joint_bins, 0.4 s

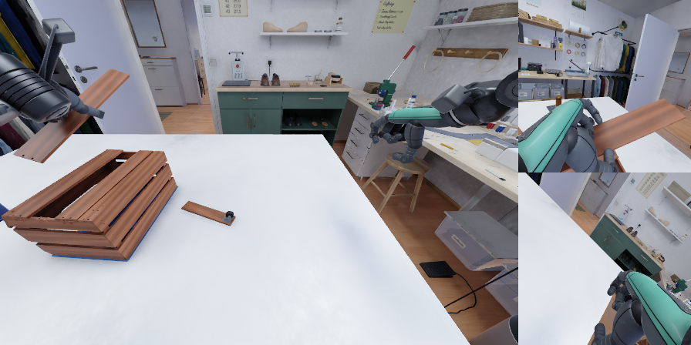R joints 69 70 -31 110 74 -73 17, 570 -305 1005, 16 5 -99, 95 26 16, 32, tips 15 14 108, 15 79 110, 6 44 74, -10 40 66, -22 39 59. L joints 77 68 -43 114 18 -93 116, 618 416 1095, 79 10 -60, -12 -94 -31, 28, tips 16 -17 107, 17 -76 107, 7 -45 63, -10 -43 56, -21 -42 51. Torso joints 161. Base. Head 0 23. Camera 198 0 1216, 80 0 -59, 0 -100 0

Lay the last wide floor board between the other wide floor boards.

129 128 128 128 128 128 128 85 128 128 128 128 128 128 128 128 128 128 128 128 128 128 128 106 137 135 119 167 117 131 34 128 128 128 128 128 128 128 128 128 128 128 128 128 128 128 127 128 128 128 128 128
